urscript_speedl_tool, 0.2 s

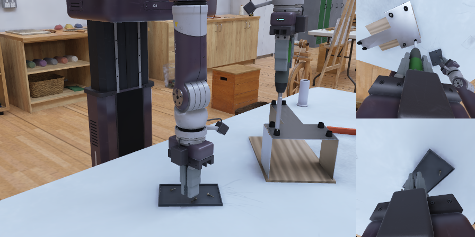R 30 430 767, 0 100 0, -71 0 71, 9. L 255 168 909, 2 100 -1, -51 0 -86, 32. Base. Camera 1231, 0 32 95, 100 -1 0

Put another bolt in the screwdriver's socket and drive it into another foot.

speedl(in_tool([0.000, 0.000, 0.000, 0.00, 0.00, 0.00]), a=5) # right
rq_move(229) # right
speedl(in_tool([-0.005, -0.001, 0.013, 0.00, 0.00, 0.00]), a=5) # left
rq_move(195) # left
set_base([0.000, 0.000, 0.00])
